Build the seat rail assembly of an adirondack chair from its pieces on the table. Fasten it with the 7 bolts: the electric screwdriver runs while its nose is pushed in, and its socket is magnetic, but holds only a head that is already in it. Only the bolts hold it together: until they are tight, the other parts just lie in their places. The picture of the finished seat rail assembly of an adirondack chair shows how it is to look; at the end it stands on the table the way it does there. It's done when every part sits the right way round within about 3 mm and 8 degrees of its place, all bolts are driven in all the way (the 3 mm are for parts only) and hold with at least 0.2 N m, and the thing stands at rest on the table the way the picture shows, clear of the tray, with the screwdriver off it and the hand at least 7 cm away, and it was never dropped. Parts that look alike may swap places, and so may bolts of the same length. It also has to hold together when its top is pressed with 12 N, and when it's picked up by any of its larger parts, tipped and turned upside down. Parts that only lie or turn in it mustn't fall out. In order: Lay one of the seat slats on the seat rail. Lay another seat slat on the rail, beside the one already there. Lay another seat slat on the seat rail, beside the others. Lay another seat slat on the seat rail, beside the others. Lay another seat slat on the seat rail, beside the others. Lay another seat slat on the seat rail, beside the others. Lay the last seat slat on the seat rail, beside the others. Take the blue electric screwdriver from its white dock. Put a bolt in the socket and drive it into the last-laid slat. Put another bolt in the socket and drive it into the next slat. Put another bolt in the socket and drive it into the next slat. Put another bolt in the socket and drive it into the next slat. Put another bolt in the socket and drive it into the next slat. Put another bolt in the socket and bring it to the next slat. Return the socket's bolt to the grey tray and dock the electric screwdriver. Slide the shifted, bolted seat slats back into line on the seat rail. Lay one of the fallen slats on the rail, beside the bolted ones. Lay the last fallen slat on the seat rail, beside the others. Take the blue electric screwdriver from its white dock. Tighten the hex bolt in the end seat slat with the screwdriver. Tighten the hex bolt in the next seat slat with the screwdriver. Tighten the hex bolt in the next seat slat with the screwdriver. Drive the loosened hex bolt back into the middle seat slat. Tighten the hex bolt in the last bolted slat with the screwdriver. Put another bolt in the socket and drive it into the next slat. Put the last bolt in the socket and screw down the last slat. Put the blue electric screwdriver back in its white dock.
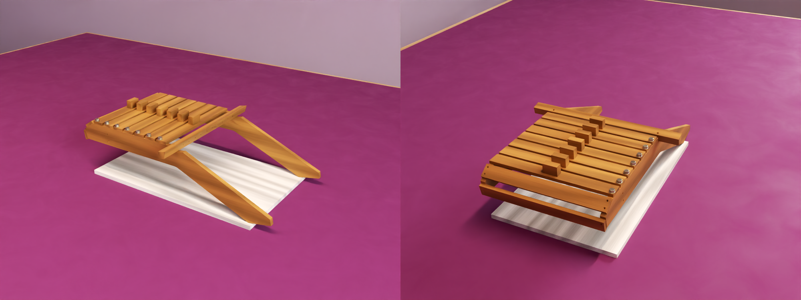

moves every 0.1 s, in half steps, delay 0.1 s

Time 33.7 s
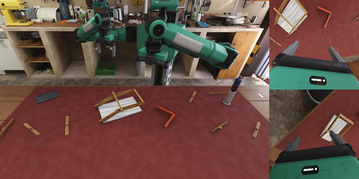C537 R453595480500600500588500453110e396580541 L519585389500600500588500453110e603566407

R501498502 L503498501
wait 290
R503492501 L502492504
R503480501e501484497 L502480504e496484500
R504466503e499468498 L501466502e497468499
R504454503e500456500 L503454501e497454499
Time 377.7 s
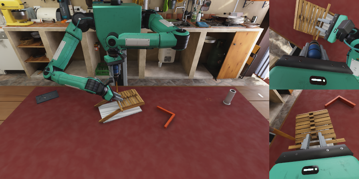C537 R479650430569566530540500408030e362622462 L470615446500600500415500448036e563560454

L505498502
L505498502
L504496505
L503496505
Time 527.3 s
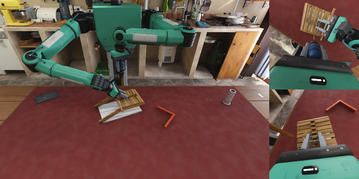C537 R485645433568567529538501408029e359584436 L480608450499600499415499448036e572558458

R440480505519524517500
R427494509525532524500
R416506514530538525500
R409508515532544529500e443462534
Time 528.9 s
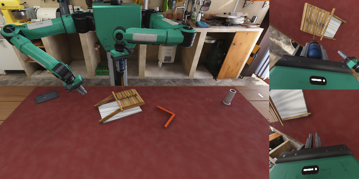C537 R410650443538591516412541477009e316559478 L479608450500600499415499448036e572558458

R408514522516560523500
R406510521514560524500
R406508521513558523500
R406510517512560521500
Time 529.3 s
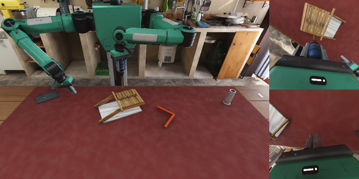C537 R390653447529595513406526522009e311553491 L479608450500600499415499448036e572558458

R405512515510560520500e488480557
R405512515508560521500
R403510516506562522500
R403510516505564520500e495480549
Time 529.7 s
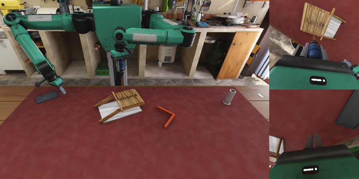C537 R370656450520598508422510562009e309547504 L479608450499600499415499448036e572558458

R403510516502564519500
R403508516502562519500
R408510516500560518500e498486537
R416514514498558514500
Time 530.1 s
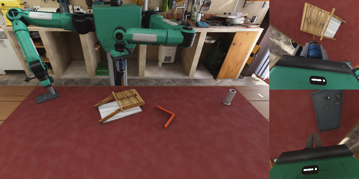C537 R349658453509599504458500591009e308544514 L479608450499600499415499448036e572558458

R428522512497550512500
R444530514498538510500
R466530508497524508500
R480528505498514505500
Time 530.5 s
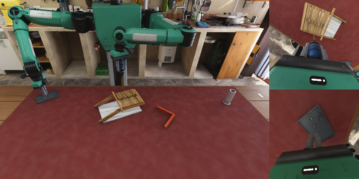C537 R335664455502600501490499600009e308543515 L479608450500600499415499448036e572558458

R493522503
R499514503500502500500
R502506504
hold
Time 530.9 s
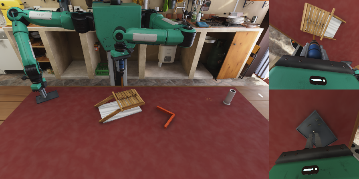C537 R333669455501600500495500600009e308544512 L479608450500600499415499448036e572558458

R501498502
hold
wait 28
R501500502
R504506503
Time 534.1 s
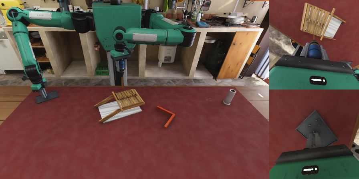C537 R333669455501600500495500600009e308544512 L479608450500600499415499448036e572558458

R504508503
R504508503
R502506504
R502504504
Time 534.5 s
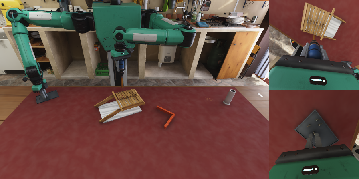C537 R334671455501600500495500600009e308545510 L479608450500600499415499448036e572558458

R501504502
R503504501
hold
R501500502
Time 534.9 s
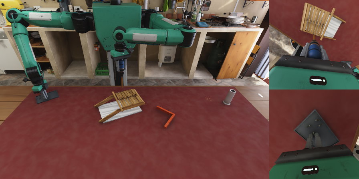C537 R334672455500600500495500600009e308545509 L479608450500600499415499448036e572558458

R501502502
R501498502
hold
hold
hold
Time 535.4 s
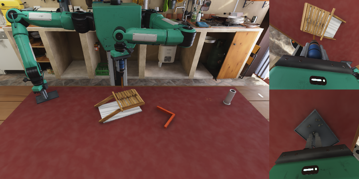C537 R334672455501600500495500600009e308545509 L479608450500600499415499448036e572558458

hold
hold
R501498502500502500491
hold
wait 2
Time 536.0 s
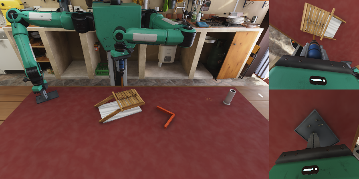C537 R334672455501600501496499600001e308545509 L479608450500600499415499448036e572558458

hold
hold
hold
hold
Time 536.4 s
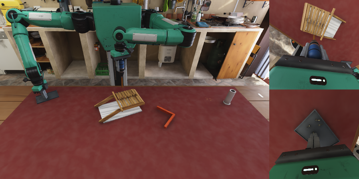C537 R334672455501600501496499600001e308545509 L479608450500600499415499448036e572558458

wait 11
R502494504 L498496505
R502488504 L490492511
R502480504500496500500 L478488519
R508472503501492497500 L459484526
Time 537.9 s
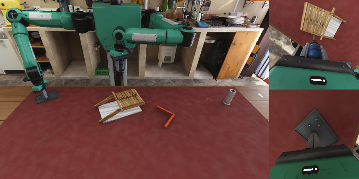C537 R334671455501600501495499600001e308544511 L478608451499600499415499448036e570557457

R517468503502484495500 L441480535
R528470502504472489500 L427474546
R537474502506460486500 L423472553
R550482503507450481500 L429474550
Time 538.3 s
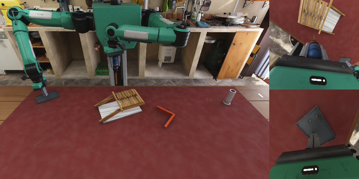C537 R338665455506600503479498598001e308543513 L465604459500600499415499448036e555555451

R560490504505446478500 L446480539
R563492507504444476500 L467486527
R563490507501442475500 L482492518
R563490505500442471500e501518479 L490494511
